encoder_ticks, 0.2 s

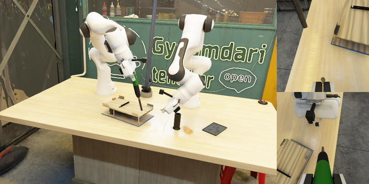R joints -6 32 50 90 0 55 -64, 619 84 343, -7 45 -89, 99 17 0, 30. L joints -1 13 4 136 69 45 -142, 560 253 146, 12 -68 -73, -99 -8 -9, 2. Camera 1814 463 717, -90 -27 -34, -29 96 3
1981,2417,2611,3067,2047,2679,1321,30,2039,2197,2091,3590,2835,2559,433,2

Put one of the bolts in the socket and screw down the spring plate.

1982,2415,2612,3069,2048,2677,1323,0,2049,2258,2120,3536,2913,2572,442,0
